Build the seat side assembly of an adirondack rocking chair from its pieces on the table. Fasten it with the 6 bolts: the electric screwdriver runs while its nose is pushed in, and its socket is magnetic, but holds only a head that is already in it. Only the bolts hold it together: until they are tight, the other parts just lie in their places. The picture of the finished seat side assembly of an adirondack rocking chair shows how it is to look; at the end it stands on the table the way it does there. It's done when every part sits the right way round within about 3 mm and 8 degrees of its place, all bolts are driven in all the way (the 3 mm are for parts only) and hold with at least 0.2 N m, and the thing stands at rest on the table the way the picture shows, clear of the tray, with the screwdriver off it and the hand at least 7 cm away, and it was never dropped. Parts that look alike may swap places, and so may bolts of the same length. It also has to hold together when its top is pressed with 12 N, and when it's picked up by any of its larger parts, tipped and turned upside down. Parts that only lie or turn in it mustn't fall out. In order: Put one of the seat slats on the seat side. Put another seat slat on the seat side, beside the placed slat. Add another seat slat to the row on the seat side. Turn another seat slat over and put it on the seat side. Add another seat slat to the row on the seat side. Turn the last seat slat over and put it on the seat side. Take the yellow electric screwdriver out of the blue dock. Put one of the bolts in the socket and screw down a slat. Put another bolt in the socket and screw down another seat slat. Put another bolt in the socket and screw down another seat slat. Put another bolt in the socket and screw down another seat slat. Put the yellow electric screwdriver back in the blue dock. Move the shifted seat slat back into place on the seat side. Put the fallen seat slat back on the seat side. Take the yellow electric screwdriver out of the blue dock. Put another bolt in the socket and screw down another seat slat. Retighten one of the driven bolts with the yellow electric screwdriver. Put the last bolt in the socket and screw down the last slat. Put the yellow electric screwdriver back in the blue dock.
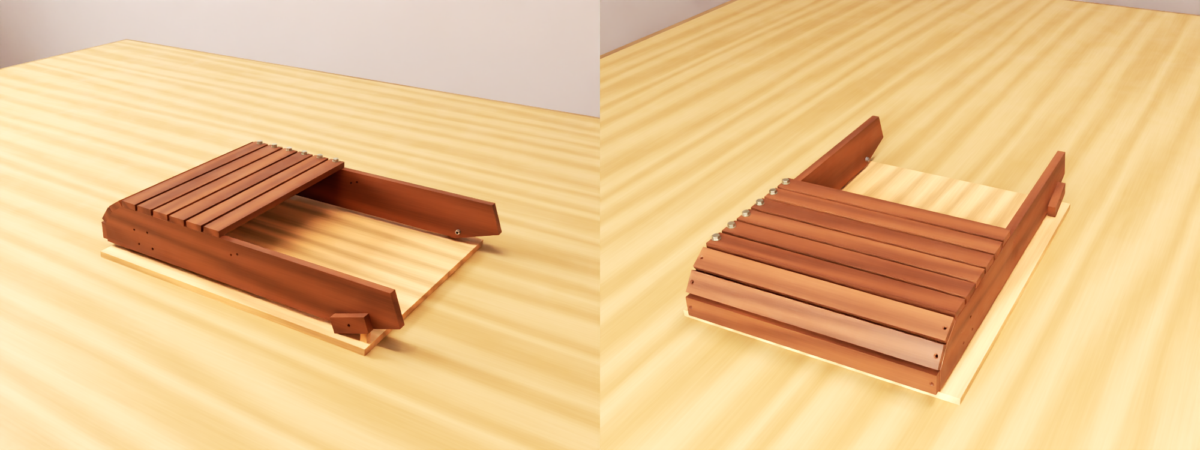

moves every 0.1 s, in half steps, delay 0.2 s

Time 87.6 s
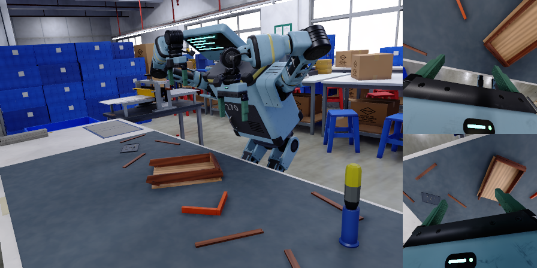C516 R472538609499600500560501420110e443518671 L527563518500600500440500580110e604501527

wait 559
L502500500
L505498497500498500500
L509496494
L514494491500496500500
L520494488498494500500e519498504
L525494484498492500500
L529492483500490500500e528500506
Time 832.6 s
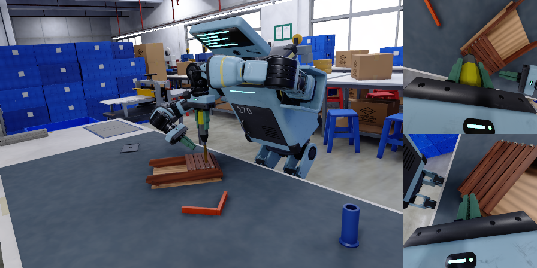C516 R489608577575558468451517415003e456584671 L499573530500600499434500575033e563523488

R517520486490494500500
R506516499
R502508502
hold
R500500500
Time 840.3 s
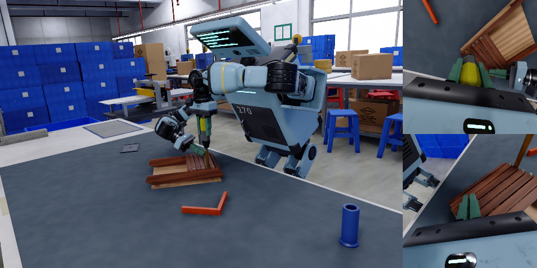C516 R498614569580549465460500408003e460593664 L500580531500600499434500575033e563527487

hold
L500508498
R498508500
L500508500
hold
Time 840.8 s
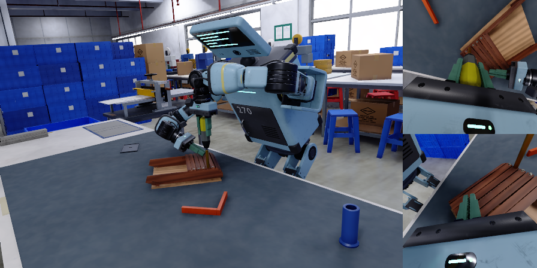C516 R498614569580549465460500408003e460593664 L500581531499600499434500575033e563527487

L500508500
hold
L500510498
hold
hold
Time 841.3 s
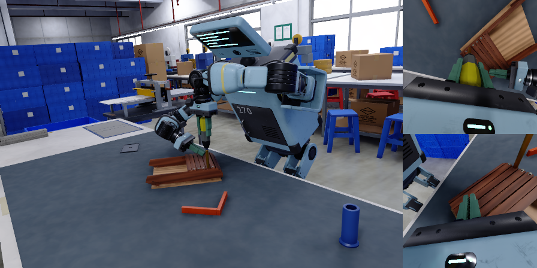C516 R497614569580549465460500408003e460593664 L500581531499600499434500575033e563527487

L498508500
L498510500
hold
hold
hold
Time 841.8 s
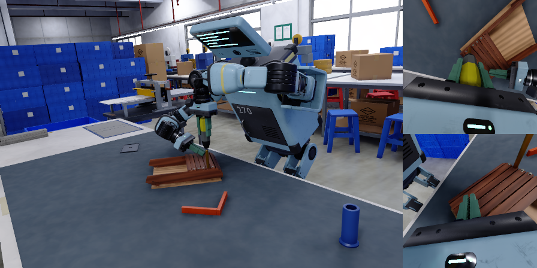C516 R498614569580549465460500408003e460593664 L500581531500600499434501575033e563527487

hold
hold
hold
hold
hold
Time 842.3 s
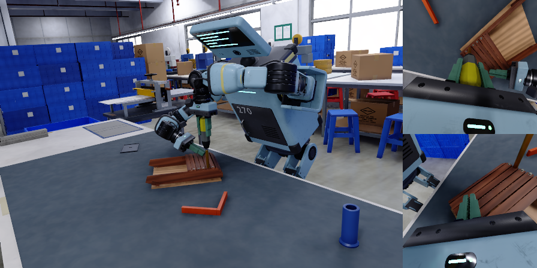C516 R498614569580549465460500408003e460593664 L500581531500600499434501575033e563527487

hold
hold
hold
hold
hold
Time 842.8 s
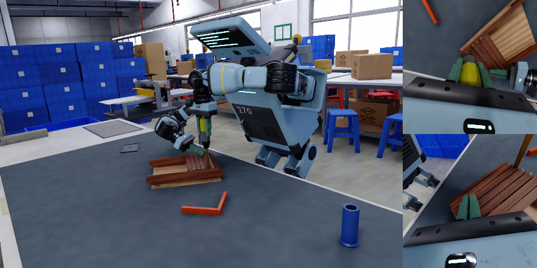C516 R498614569580549465460500408003e460593664 L500581531500600499434501575033e563527487

hold
hold
hold
hold
hold
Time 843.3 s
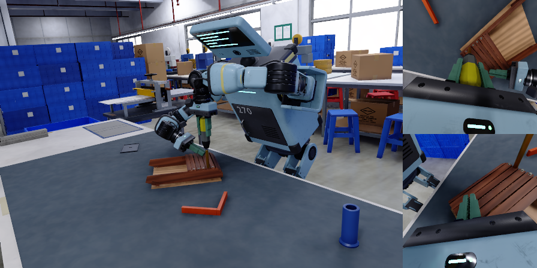C516 R498614569580549465460500408003e460593664 L500581531500600499434501575033e563527487

hold
hold
hold
hold
hold
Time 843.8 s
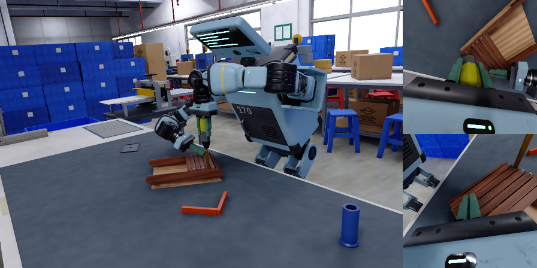C516 R498614569580549465460500408003e460593664 L500581531500600499434501575033e563527487

hold
hold
hold
hold
hold
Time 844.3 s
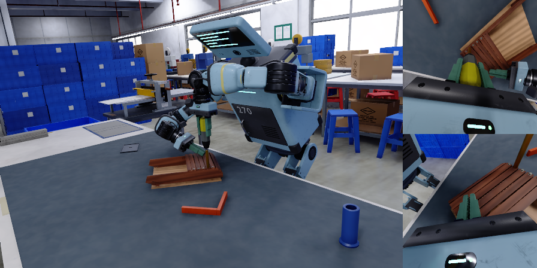C516 R498614569580549465460500408003e460593664 L500581531500600499434501575033e563527487

hold
hold
hold
hold
hold
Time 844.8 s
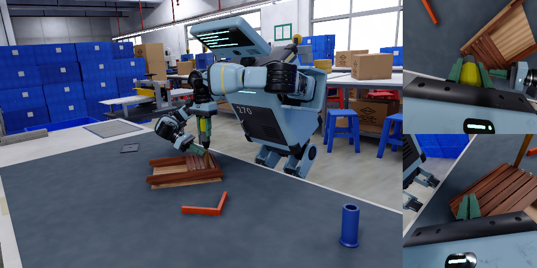C516 R498614569580549465460500408003e460593664 L500581531500600499434501575033e563527487

hold
hold
hold
hold
hold
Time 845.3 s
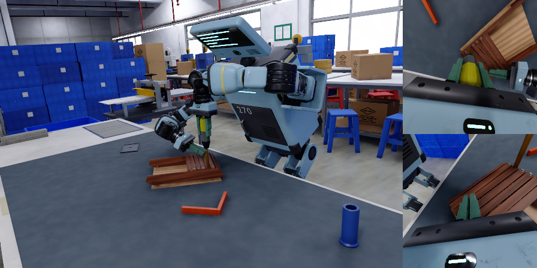C516 R498614569580549465460500408003e460593664 L500581531500600499434501575033e563527487

hold
hold
hold
hold
hold
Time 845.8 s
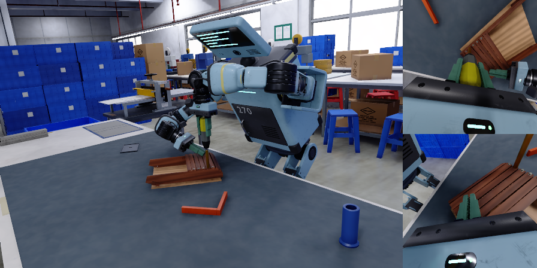C516 R498614569580549465460500408003e460593664 L500581531500600499434501575033e563527487

hold
hold
hold
hold
hold
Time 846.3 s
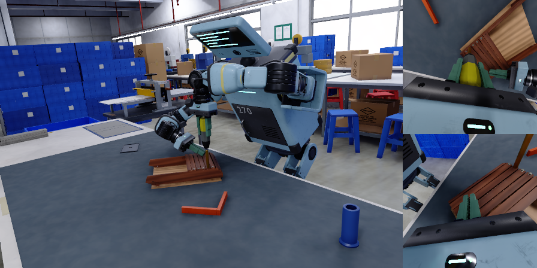C516 R498614569580549465460500408003e460593664 L500581531500600499434501575033e563527487

hold
hold
hold
hold
hold
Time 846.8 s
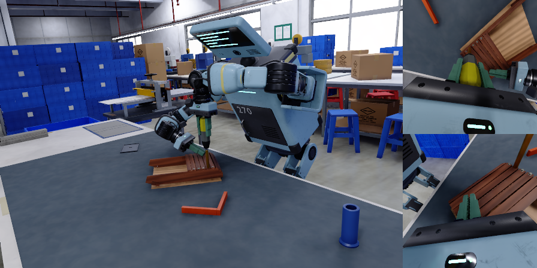C516 R498614569580549465460500408003e460593664 L500581531500600499434501575033e563527487

hold
hold
hold
hold
hold
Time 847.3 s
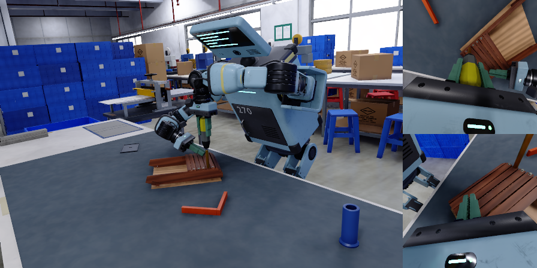C516 R498614569580549465460500408003e460593664 L500581531500600499434501575033e563527487

hold
hold
hold
hold
hold
